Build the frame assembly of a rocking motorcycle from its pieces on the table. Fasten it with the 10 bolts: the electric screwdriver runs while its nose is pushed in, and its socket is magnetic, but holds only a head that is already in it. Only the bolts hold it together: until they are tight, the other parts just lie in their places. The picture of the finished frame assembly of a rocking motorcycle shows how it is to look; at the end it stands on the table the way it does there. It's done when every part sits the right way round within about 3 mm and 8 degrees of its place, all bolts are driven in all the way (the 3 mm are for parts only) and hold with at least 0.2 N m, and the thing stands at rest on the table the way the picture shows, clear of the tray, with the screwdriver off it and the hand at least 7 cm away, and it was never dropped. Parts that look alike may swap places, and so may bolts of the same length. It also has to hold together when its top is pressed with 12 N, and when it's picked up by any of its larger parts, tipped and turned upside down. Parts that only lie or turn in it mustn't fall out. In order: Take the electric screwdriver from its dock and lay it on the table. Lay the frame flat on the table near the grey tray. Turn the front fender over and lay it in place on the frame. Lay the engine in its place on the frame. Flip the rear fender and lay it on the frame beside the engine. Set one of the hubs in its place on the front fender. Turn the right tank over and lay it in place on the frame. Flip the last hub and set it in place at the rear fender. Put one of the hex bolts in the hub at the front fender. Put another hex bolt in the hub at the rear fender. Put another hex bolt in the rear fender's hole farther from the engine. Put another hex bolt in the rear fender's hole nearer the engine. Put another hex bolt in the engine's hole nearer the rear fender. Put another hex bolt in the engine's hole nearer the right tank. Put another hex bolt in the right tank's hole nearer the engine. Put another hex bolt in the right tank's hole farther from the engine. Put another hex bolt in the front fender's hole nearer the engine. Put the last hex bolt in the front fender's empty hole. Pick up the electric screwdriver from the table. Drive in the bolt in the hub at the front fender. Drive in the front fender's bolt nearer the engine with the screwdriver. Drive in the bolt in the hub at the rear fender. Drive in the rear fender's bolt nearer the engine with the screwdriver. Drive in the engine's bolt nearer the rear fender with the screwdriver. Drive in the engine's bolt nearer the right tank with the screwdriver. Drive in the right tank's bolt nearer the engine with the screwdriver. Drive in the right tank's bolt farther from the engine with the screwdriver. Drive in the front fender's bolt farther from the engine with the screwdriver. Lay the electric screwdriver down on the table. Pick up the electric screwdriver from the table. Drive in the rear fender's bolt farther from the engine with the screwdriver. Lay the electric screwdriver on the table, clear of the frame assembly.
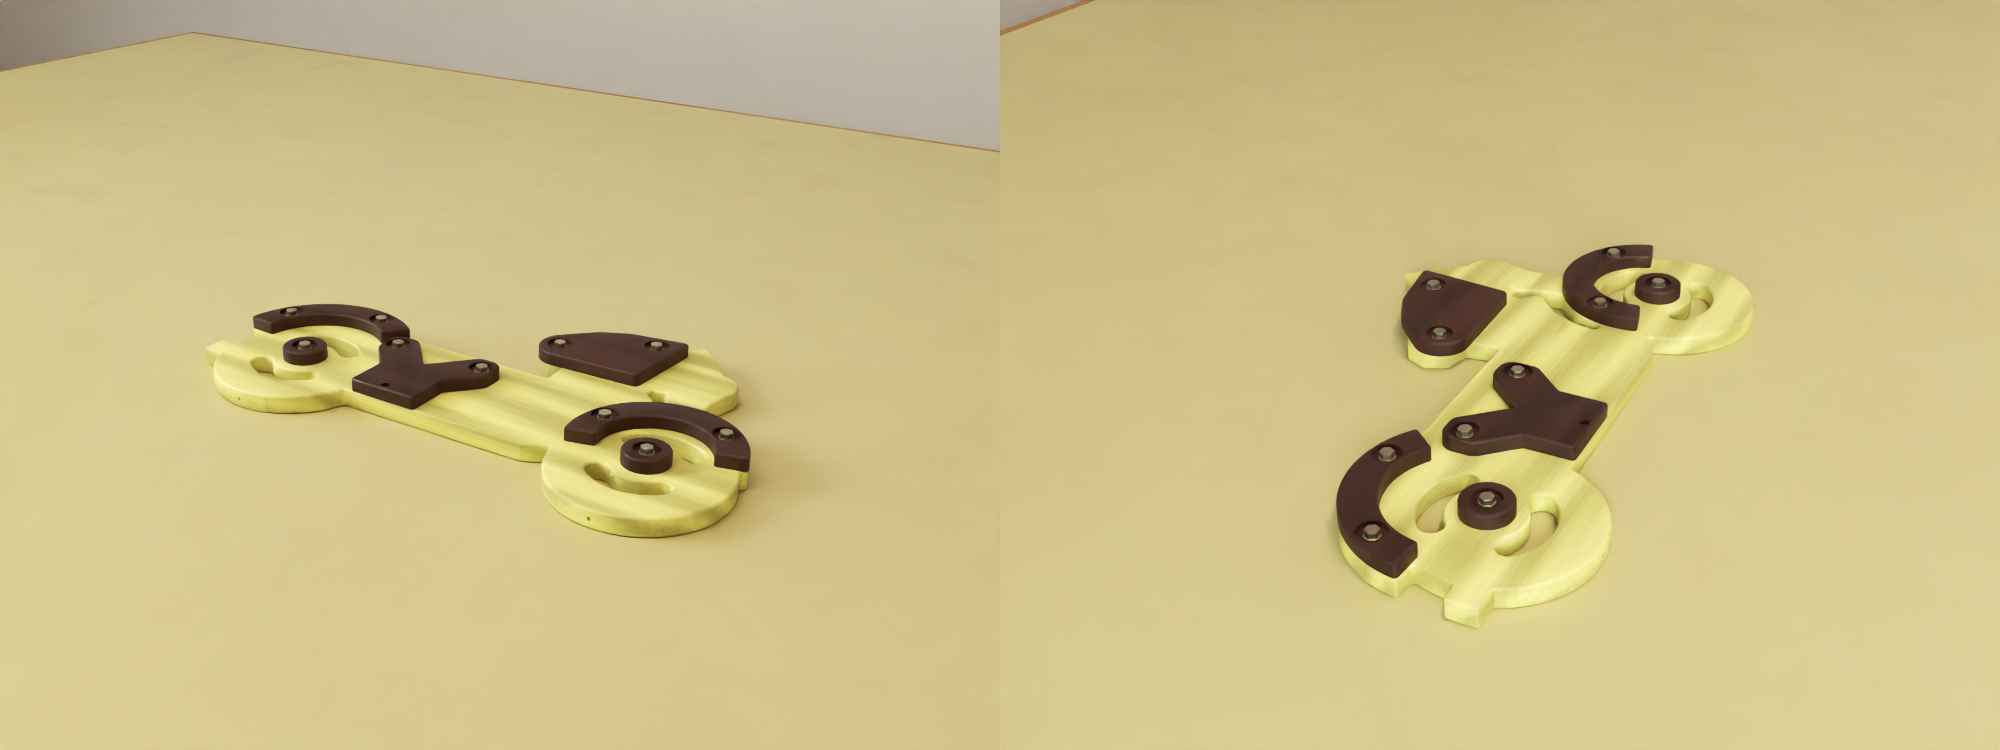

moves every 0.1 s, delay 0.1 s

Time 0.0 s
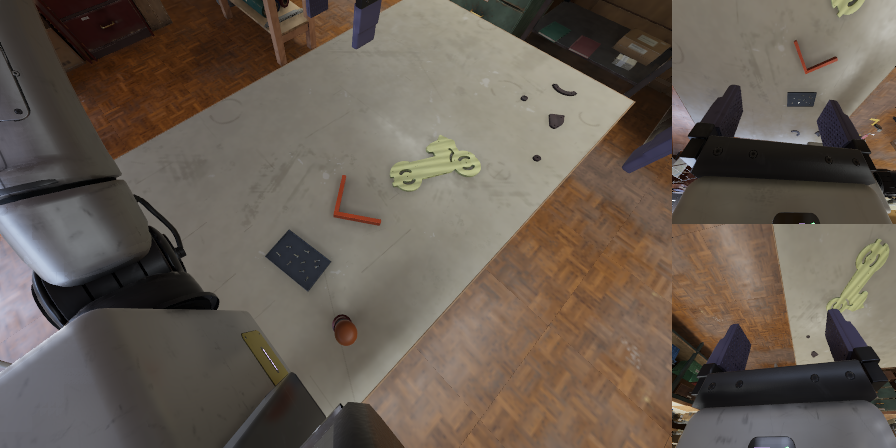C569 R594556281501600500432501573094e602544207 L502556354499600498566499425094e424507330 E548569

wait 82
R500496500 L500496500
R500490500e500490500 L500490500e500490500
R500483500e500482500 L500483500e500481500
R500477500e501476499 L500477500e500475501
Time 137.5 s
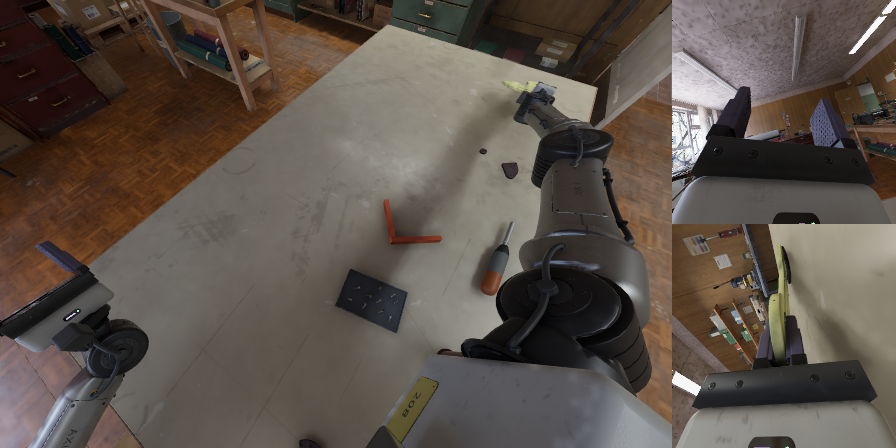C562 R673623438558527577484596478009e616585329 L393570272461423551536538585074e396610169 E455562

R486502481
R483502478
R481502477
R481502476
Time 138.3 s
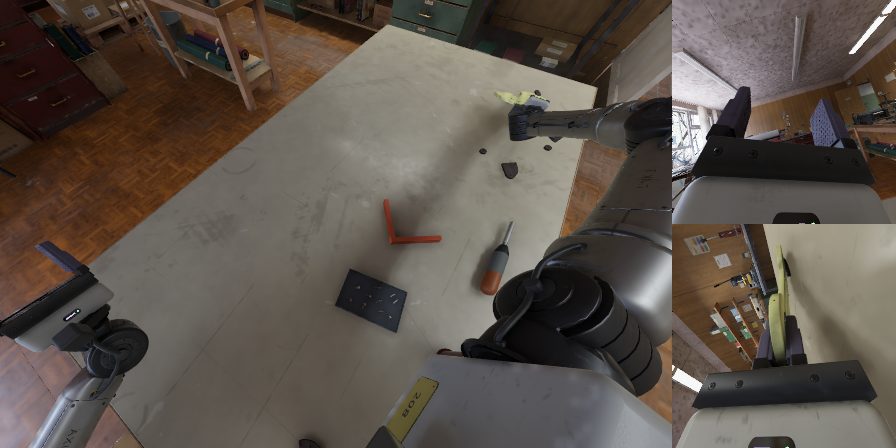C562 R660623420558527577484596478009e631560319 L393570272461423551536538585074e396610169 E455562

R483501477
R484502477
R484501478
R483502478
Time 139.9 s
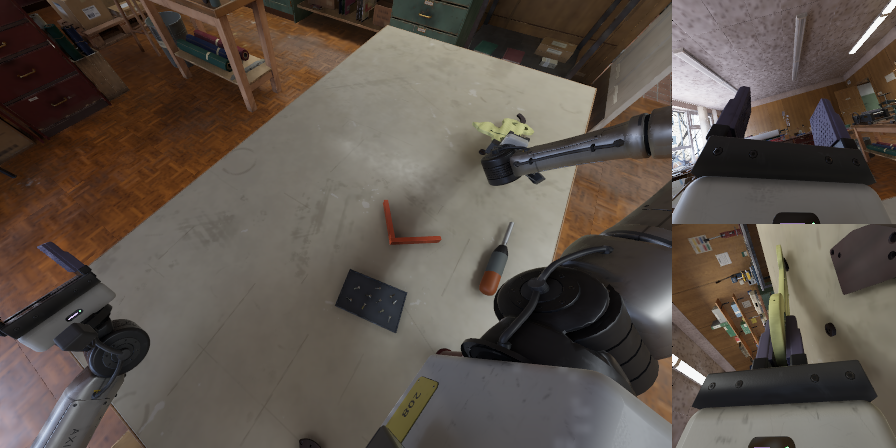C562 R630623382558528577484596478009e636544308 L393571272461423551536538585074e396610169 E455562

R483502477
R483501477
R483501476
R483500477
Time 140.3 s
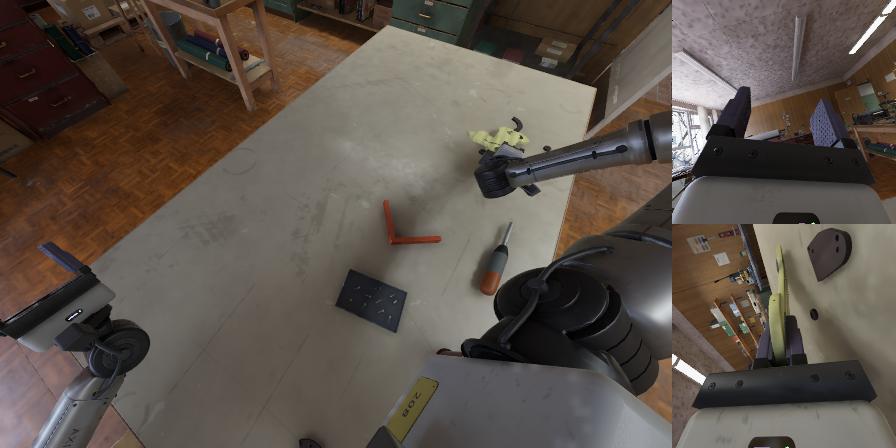C562 R622624370558529576483596477009e636543307 L393571272461423551536538585074e396610169 E455562

R482501478
R483500479
R484500480
R488500485
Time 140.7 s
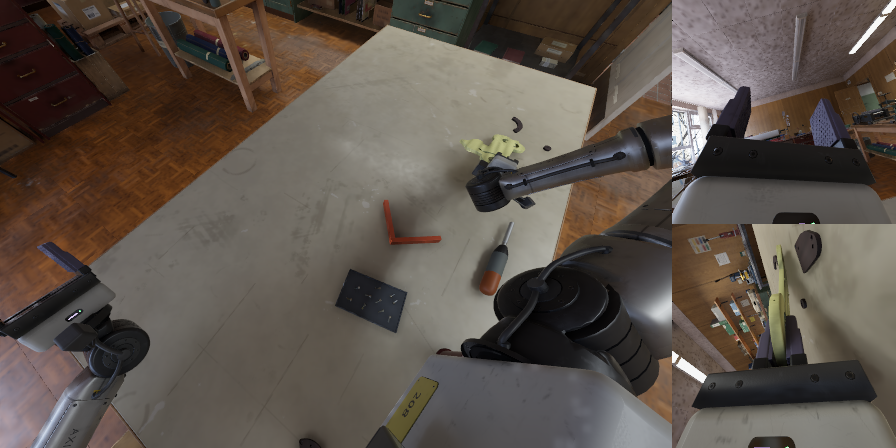C562 R615624362558529576483596477009e636544308 L393571272461423551536538585074e396610169 E455562

R492501491
R496501496
hold
hold
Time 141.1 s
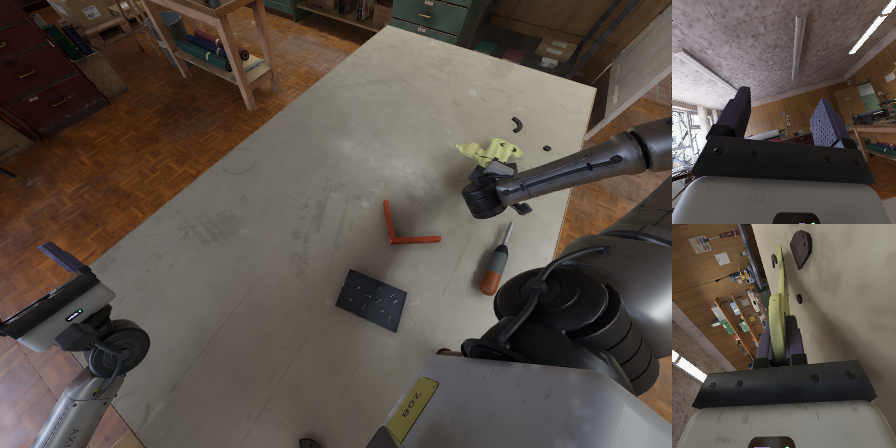C562 R613624359558529576483596477009e636545309 L393571272461423551536538585074e396610169 E455562

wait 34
R500499500
R501495501
R501489502
R501479501
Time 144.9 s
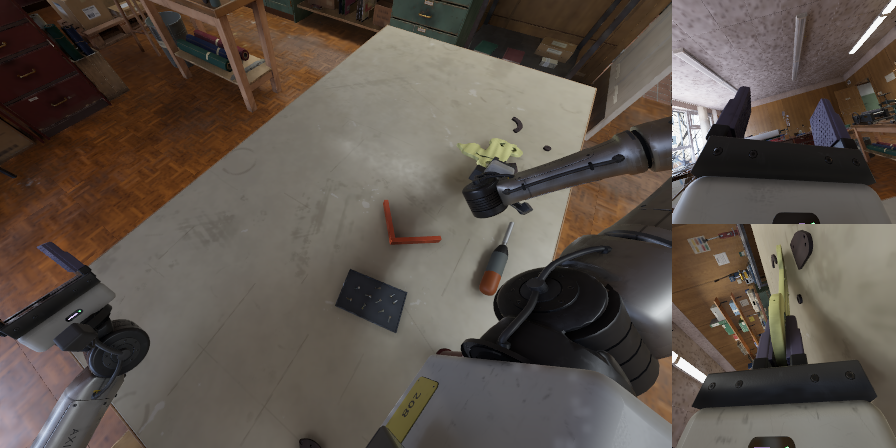C562 R613623359558530576482595476009e636544308 L393571272461423551536538585074e396610169 E455562

R500473501
R500477501
R500485501
R500493500
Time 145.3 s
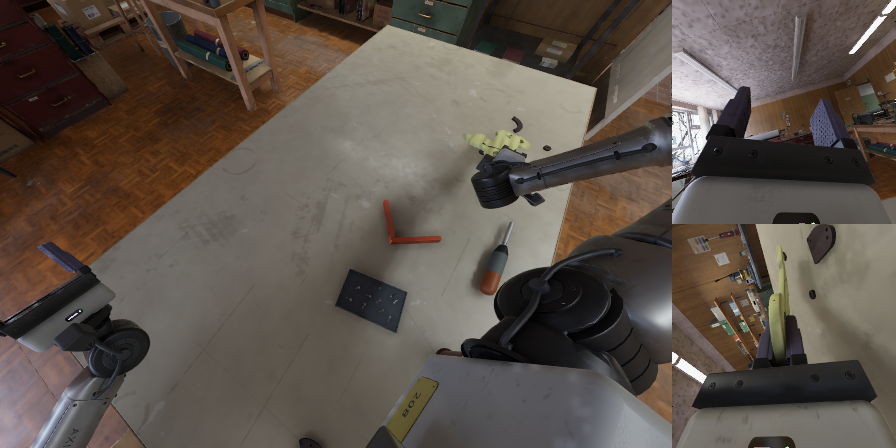C562 R613613359558530576482595475009e637536302 L393571272461423551536538585074e396610169 E455562

R500497500
hold
hold
hold
hold
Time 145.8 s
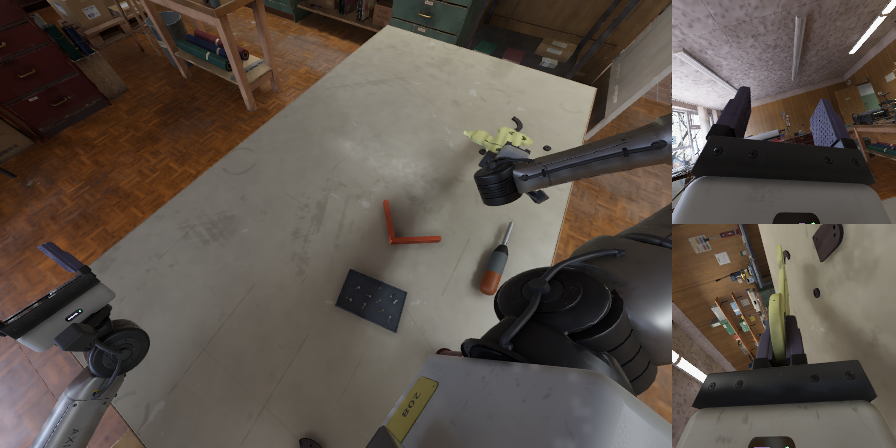C562 R613612359558530576482595476009e637536302 L393571272461423551536538585074e396610169 E455562

R500498500 L500498500
R500493500 L500493500e499492500
R500486500 L500486500e499485500
R500480501e501482500 L500480500e500480500
R500476501e501478500 L500477500e500476500
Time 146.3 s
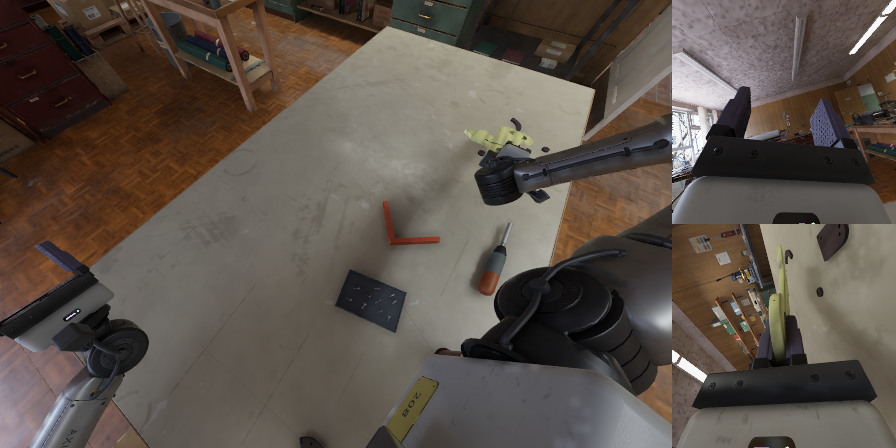C562 R613611359558530576482595476009e638534301 L393570272461423551536538585074e396608169 E455562

R500472500e501473501 L500473500e500471500
R500468500e500468501 L500468500e501468500
R500465500e501466502 L500465500e502465500
R501464500e502464503 L500464500e503462500
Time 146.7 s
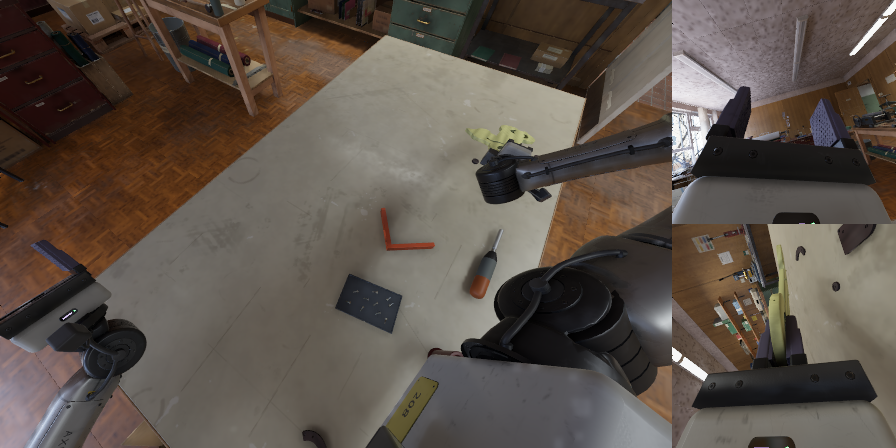C562 R613610359558530576482595476009e637534301 L393568272461423551536538585074e395608169 E455562

R500464500e503464505 L500465500e505462499
R500465500e505466508 L500466500e507462499
R500466500e506467509 L500467501e509463499
R501470500e507470511 L500470501e511466498
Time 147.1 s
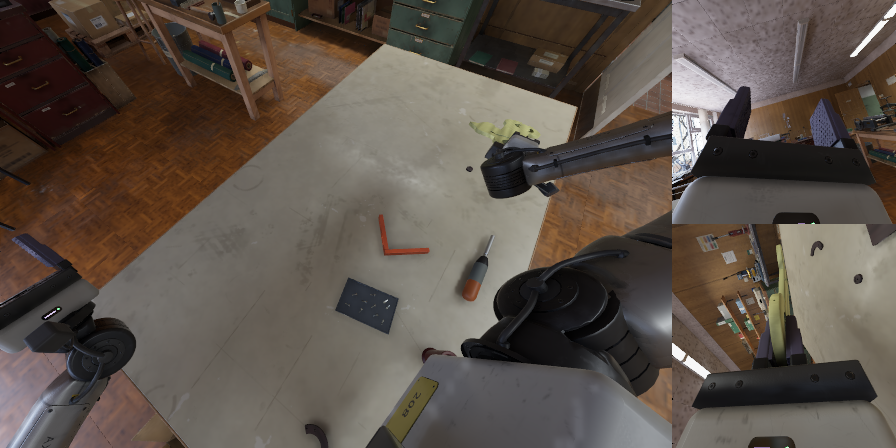C562 R613604359558530576482595476009e636529299 L393563272461423551536538585074e393603169 E455562

R501473500e508474513 L501475501e513470498
R501478500e509479514 L501480500e513475498
R501484500e509485514 L500486500e513480497
R501491500e509491513 L500492500e513486498
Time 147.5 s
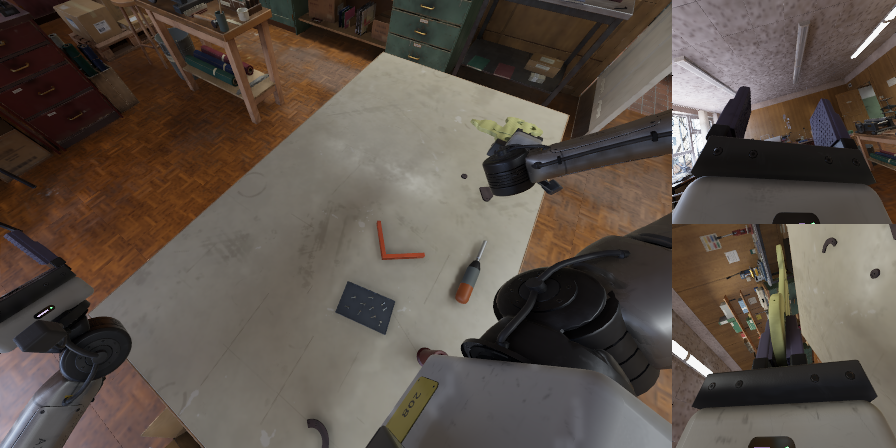C562 R613604359558530576482595476009e636527299 L393562272461423551536538585074e393602169 E455562

Re507497511 Le511493498
R500499500e505500508 Le509496499
hold
hold
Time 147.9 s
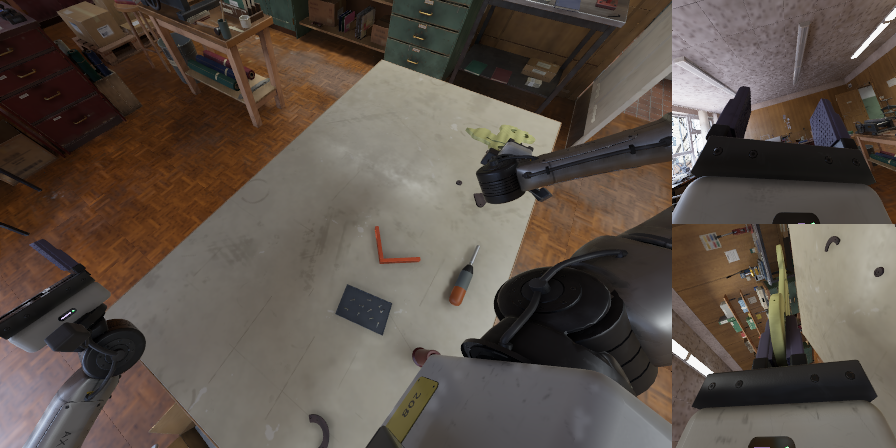C562 R613611359558530576482595476009e637535301 L393570272461424551536538585074e395609169 E455562

hold
L500498500
hold
hold
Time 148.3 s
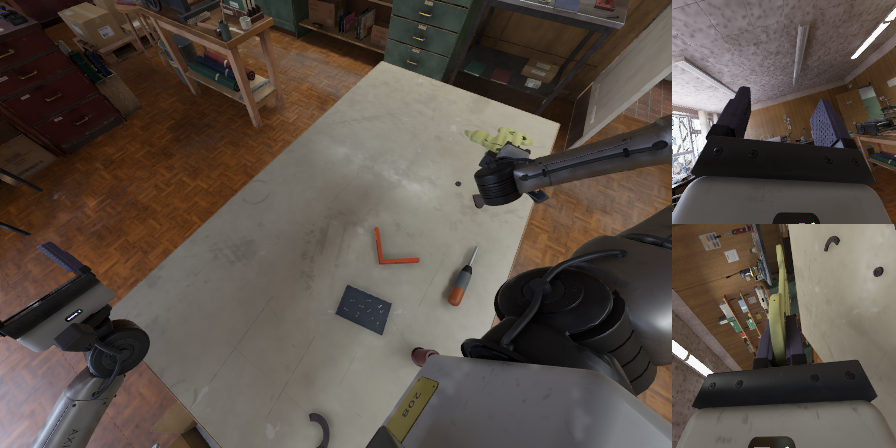C562 R613612359558530576482595475009e638536301 L393570272461423551536538585074e396609169 E455562

hold
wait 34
R499499501
R495499503501498500500
R487498506501496502500
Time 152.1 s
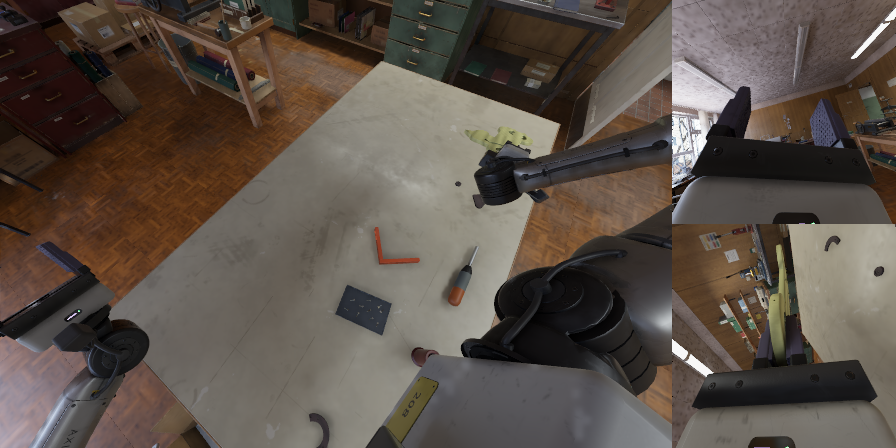C562 R612612360557530577482595476009e638536302 L393570272461423551536538585074e396609169 E455562

R474497511502493504500
R462496515502490505500
R454496517503487507500
R451495518503486508500
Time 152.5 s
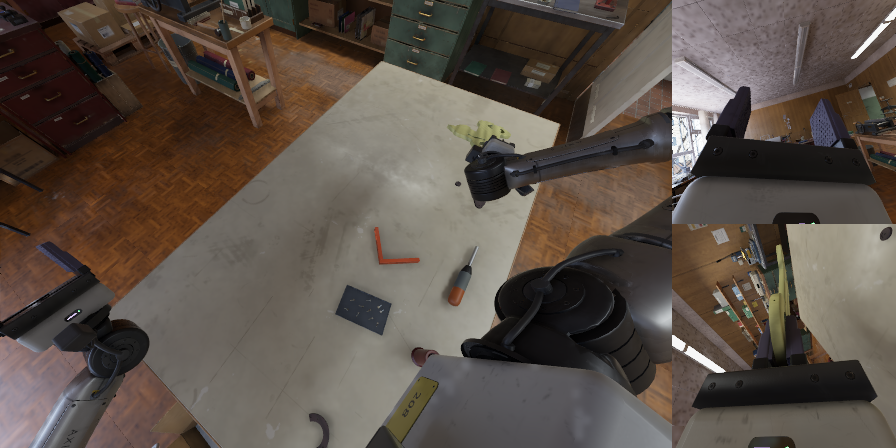C562 R597610366543532584478594475009e637541305 L393570272461423551536538585074e396609169 E455562

R449495516502486508500
R448495513502486507500
R446495510502486507500
R445496507501486508500
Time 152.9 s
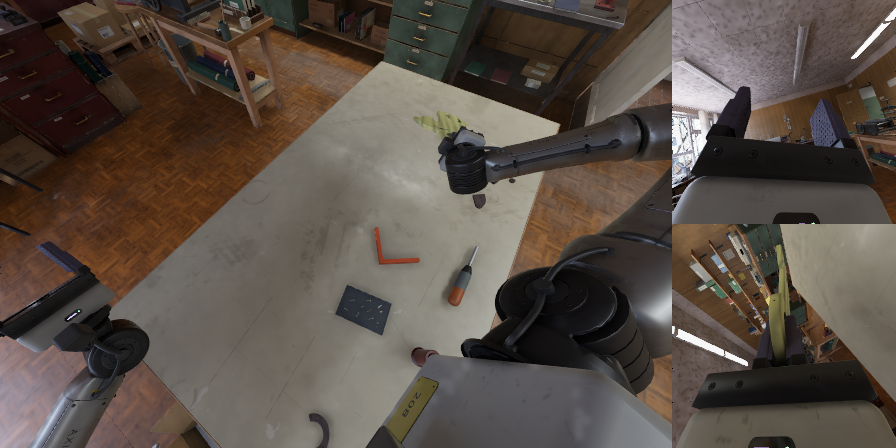C562 R578608371524534591474593473009e636548310 L393570272461423551536538585074e396609169 E455562

R445495505500486508500
R445494503500486508500
R446496500500486508500
R447497497499486508500
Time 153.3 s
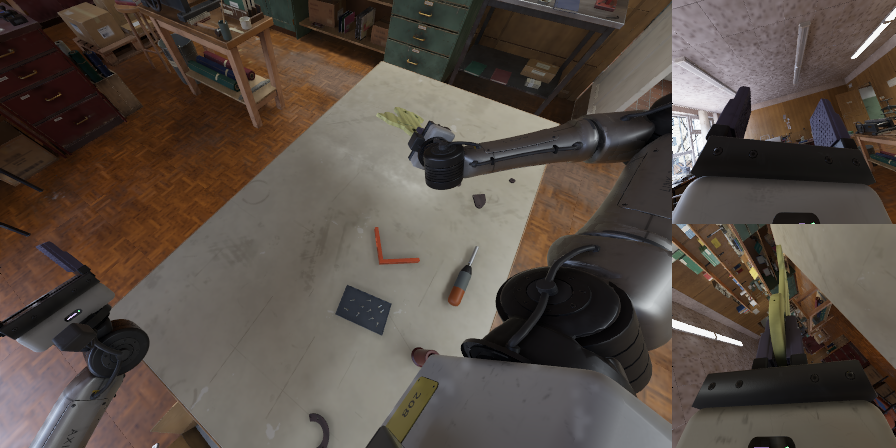C562 R554606373501536593469589466009e631559318 L393570272461423551536538585074e396609169 E455562

R447496494499486508500
R447495492498487508500
R447495490498487508500
R447495488497487507500
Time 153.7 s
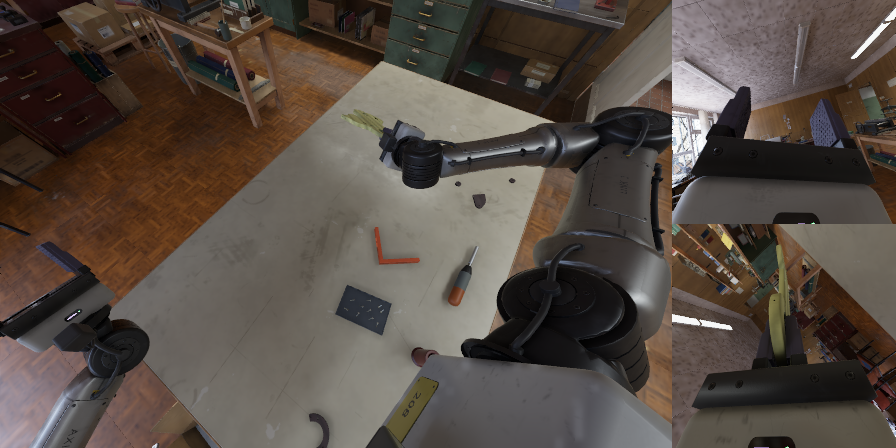C562 R531605370479537590467584457009e624572326 L393570272461423551536538585074e396609169 E455562

R448496485497487507500
R449495483497487507500
R450496481496487507500e470522514
R451495478496487507500
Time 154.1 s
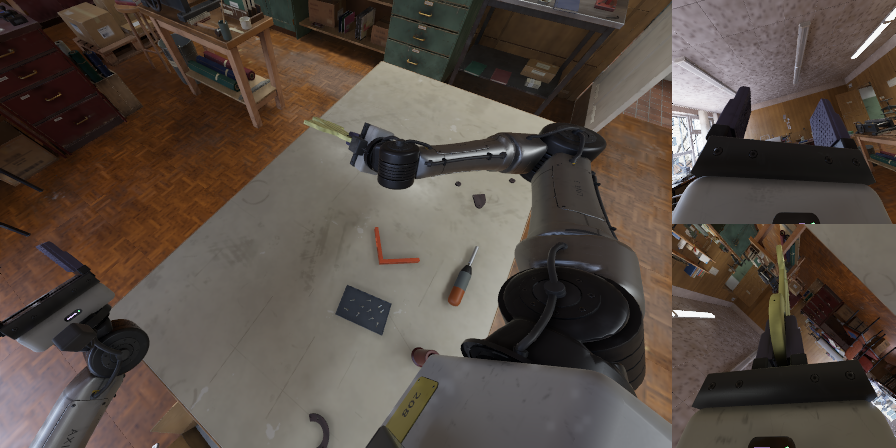C562 R508603363458539582468578447009e612585333 L393570272461423551536538585074e396609169 E455562

R452496476496487506500
R454496473495487505500
R455495471495487506500 L502503502498500500500
R457494469495487506500 L505507504496500499500
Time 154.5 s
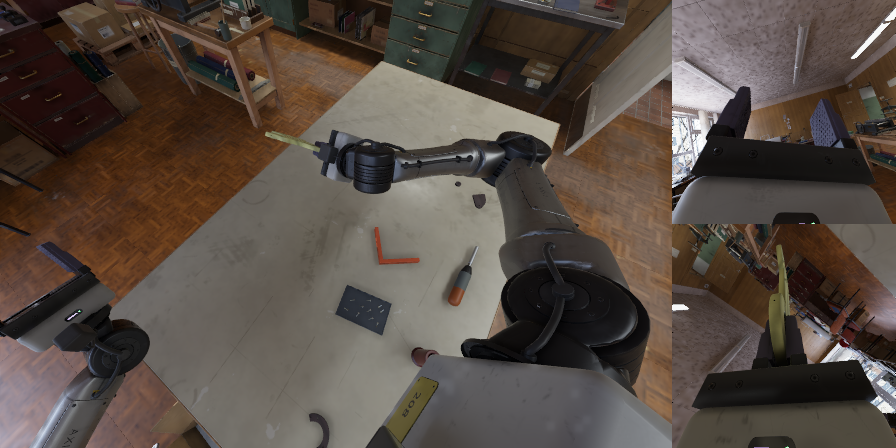C562 R488601352440540569473571435009e597594338 L393570272461424551536538585074e396609169 E455562

R458495467494487505500e463513507 L510514506493501498500
R458494466494487504500 L513520508490501497500
R460495464494488504500 L516527511486500496500
R462495461493488504500 L519532514484500495500
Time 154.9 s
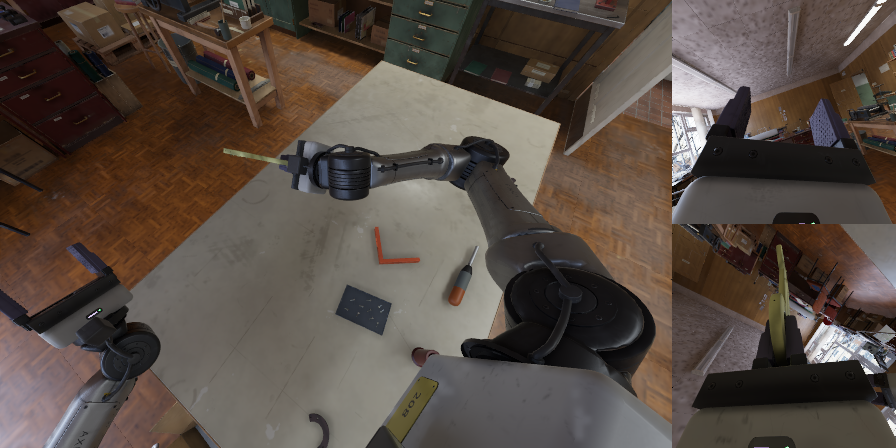C562 R470598337426542553482564425009e581599341 L397577275459432560538547580074e396611168 E455562

R465496459493487503500 L520535515483501495500e504506503
R467496458493487503500 L521534514483501495500
R469496458493488503500 L521533514483501495500
R471496457493488503500 L522534514482502495500
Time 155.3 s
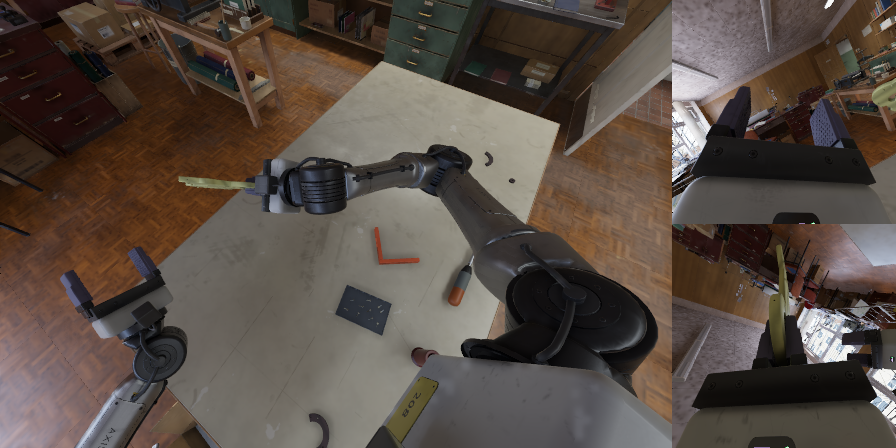C562 R453597317415543531496553415009e560606340 L407594282454455577544564563074e399615170 E455562

R474495458494489502500 L521533514483502495500e502503509
R476495461494490502500 L520532514484502495500
R482496471496492502500 L517525516486501496500
R489498483497495501500 L514518518488501497500
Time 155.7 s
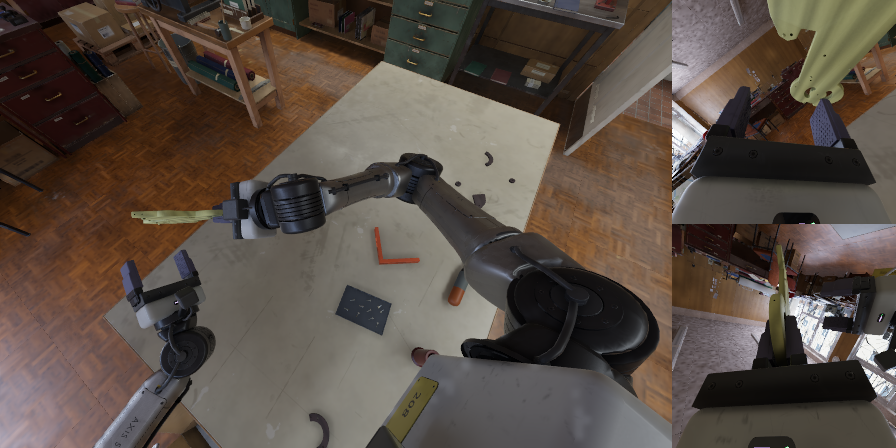C562 R444595301411543515507546412009e547609337 L415607288454477586550574546074e400618175 E455562

R496499493 L509507520493501498500
L503498518497501499500
R500500500 L499494514
L498495509e498494510
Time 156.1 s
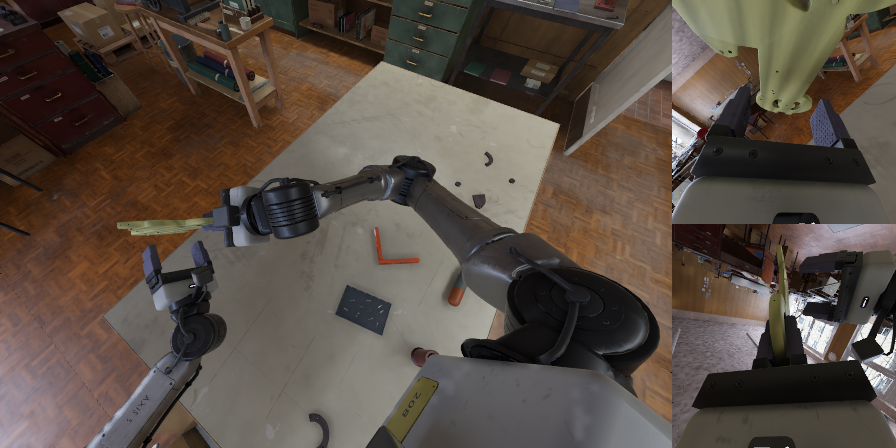C562 R442595299411543513509545411009e545609336 L417608296455484588551576541074e401617182 E455562

hold
L499499501
L500500500
hold
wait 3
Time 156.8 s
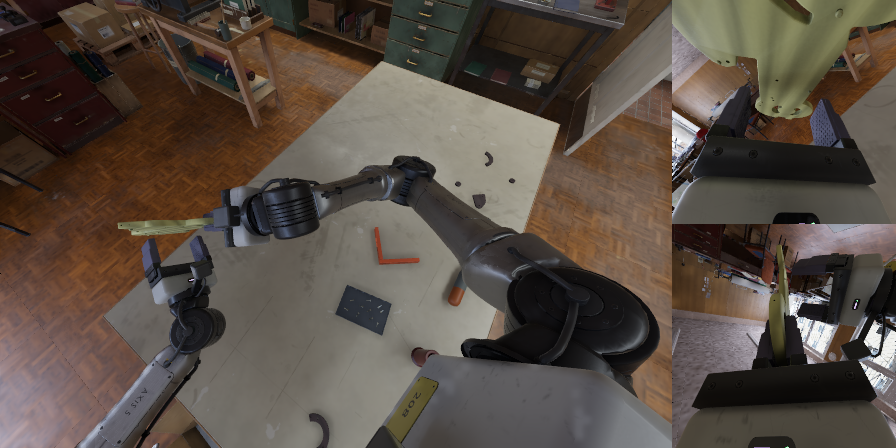C562 R442595299411543513509545411009e545609336 L417607297455484588552576541074e400616184 E455562

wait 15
L500499501
L500497503
L500495506
L499495509
L499495510
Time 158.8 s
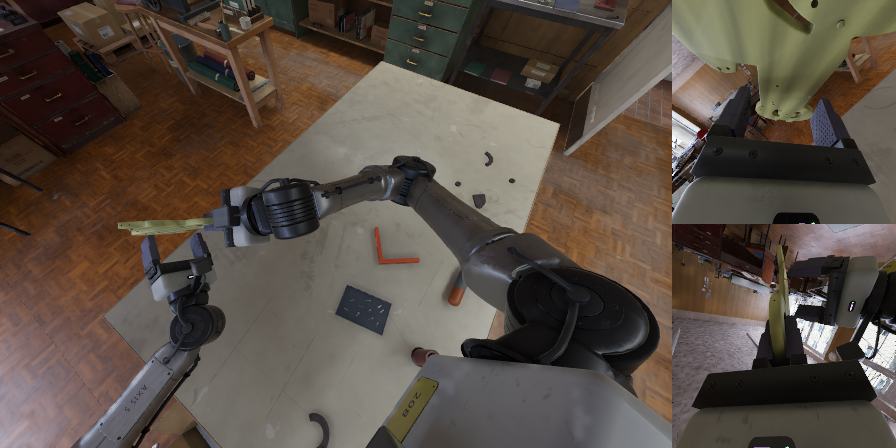C562 R442595299411543513509545411009e545609336 L417606299455484588551576541074e400616185 E455562

L499496509
L499498506
hold
hold
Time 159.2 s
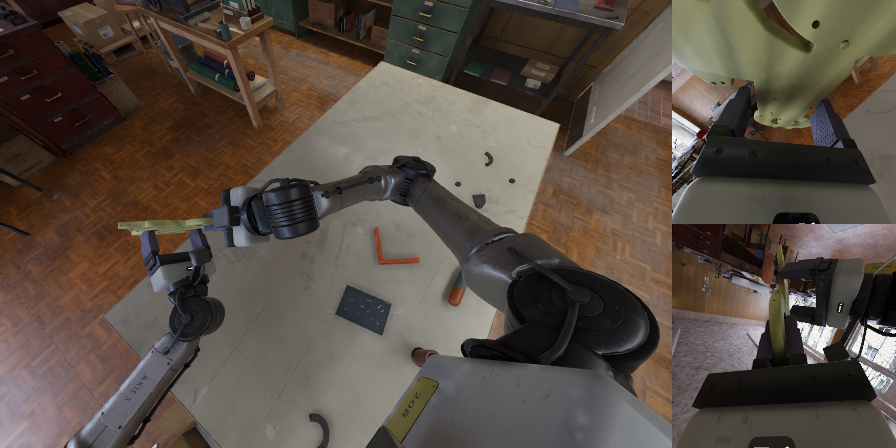C562 R442595299411543513509545411009e545609336 L417604302455484588551575541074e401615188 E455562

L500500500500500500477
hold
hold
hold
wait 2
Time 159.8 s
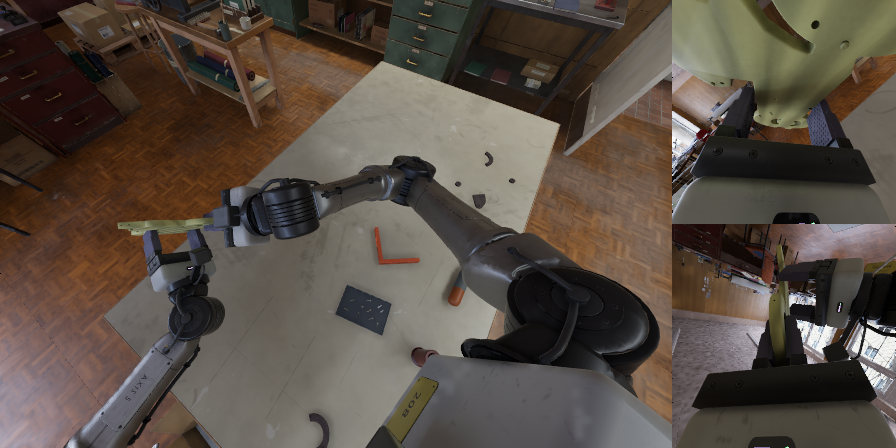C562 R442595299411543513509545411009e545609336 L417604302455484588552575541065e401615188 E455562

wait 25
R500500500500500500521
hold
hold
hold
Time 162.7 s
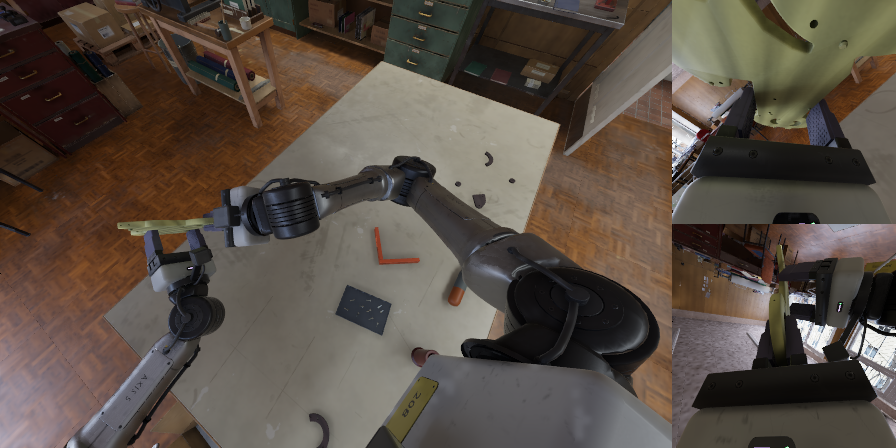C562 R442595299411543513509545411012e545609336 L417604302455484588551576541064e401615188 E455562

hold
hold
R502499500
R508496499
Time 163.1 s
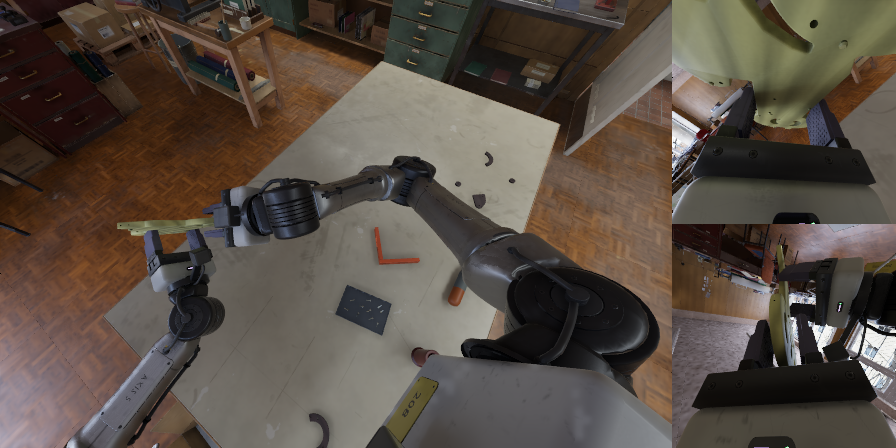C562 R443595299411543513509545411030e545609336 L417604302455484588551576541064e401615188 E455562

R515493499e510493506
R523489498
R528488497
R531488498498501499500
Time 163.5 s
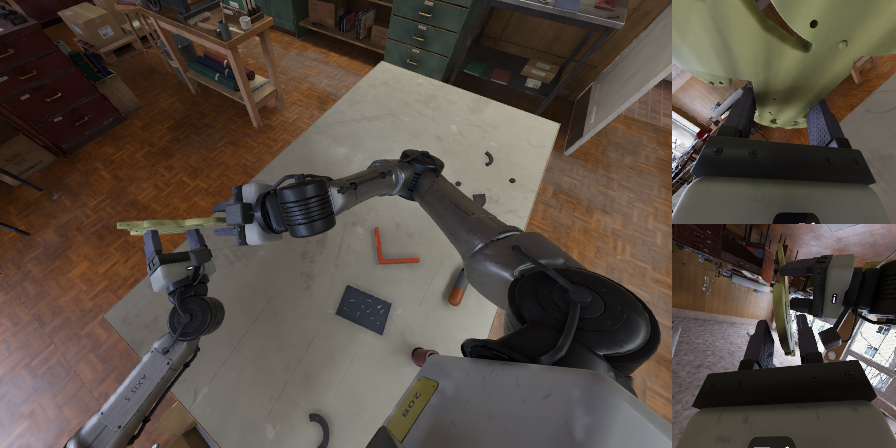C562 R450591298411543513509545411030e549606338 L417604302455484588551576541064e401615188 E455562

R532498505493504494500
R532514516485508486500
R532527525479513481500
R532531528478516479500
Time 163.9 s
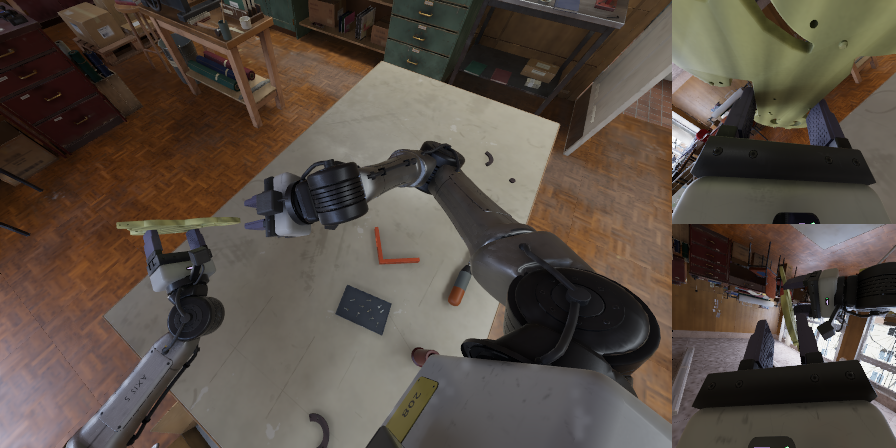C562 R466594303421560512504526403030e562603341 L417604302455484588551576541064e401615188 E455562

R532532528479518478500 L500498500
R532532528481520478500 L500496500
R533531528483521478500 L500491500
R533529527484522478500 L501485500
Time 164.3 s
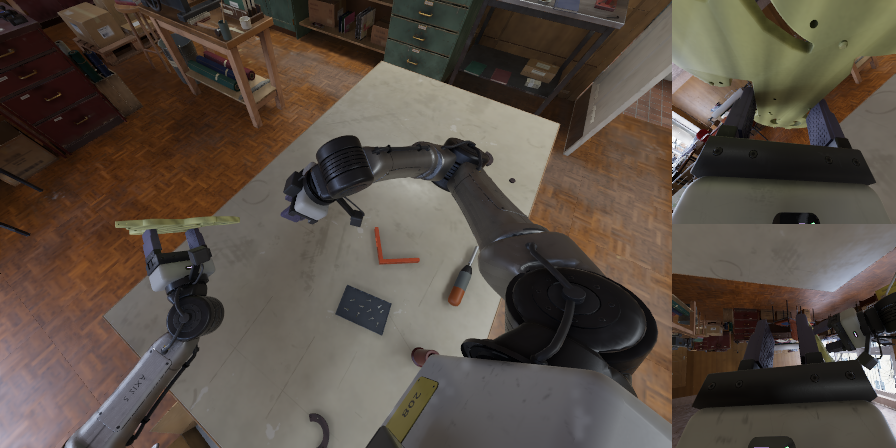C562 R478606314444582511484502401030e571601341 L417603302455484588551576541064e400615188 E455562

R533528526486522477500 L501479500
R535530527487523477500 L499474500e493485505
R534529526490523478500 L499473500
R531525524493522479500 L500475501
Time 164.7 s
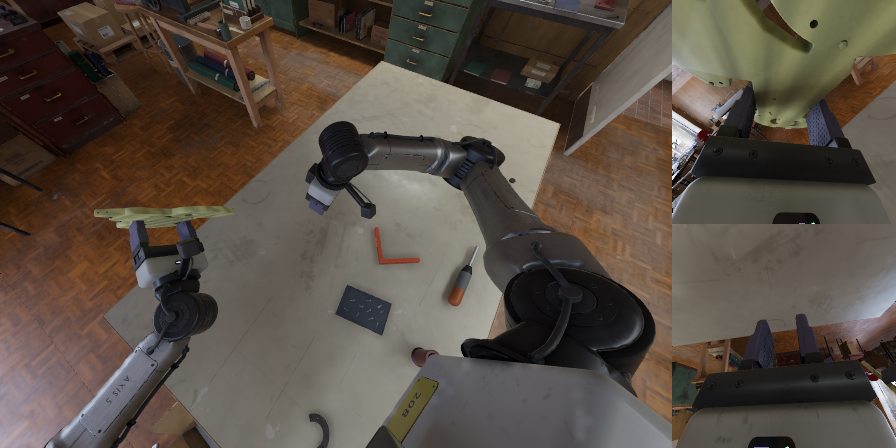C562 R494620327481598505447493415030e580600341 L417592302455484588551576540064e398609190 E455562

R525519520496518483500e506493501 L500481501
R516514514498512488500e505488502 L499487501
R509508508499507493500 L499493500
hold
